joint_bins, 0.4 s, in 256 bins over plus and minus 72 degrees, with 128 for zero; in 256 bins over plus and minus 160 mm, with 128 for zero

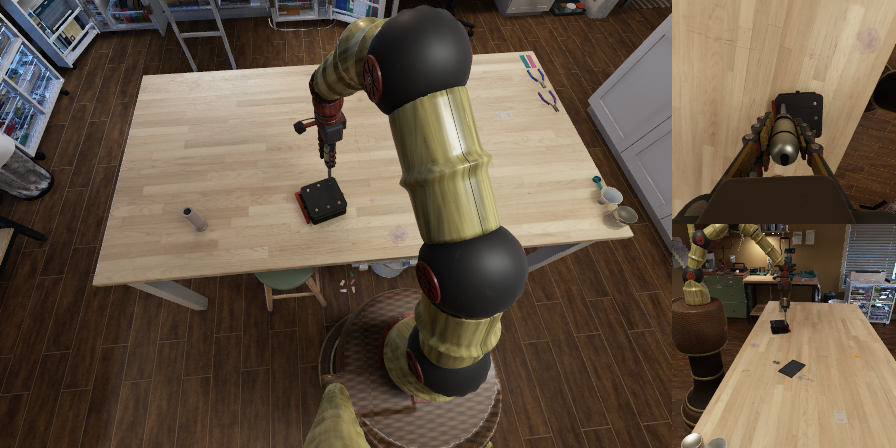R joints -14 24 27 87 0 42 88, 624 155 225, 2 0 -100, -96 -28 -2, 32. Torso joints 291. Base. Camera 39 188 1000, 41 -4 -91, -9 -100 0

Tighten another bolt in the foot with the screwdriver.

128 128 128 128 128 127 128 0 128 128 128 128
